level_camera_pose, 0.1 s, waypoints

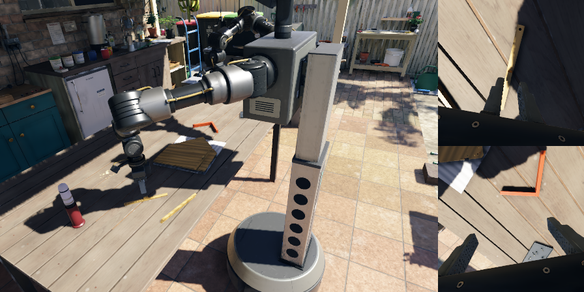R -22 530 1478, 0 100 0, -53 0 85, 110. L -342 706 859, 0 100 0, -31 0 95, 23. Base. Camera 767, -2 51 86, 100 4 0
R494633619500600500447500585110 L414676465500600500469500595023 B500500500

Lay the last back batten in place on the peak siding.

R495633619500600500446500584110 L414678465
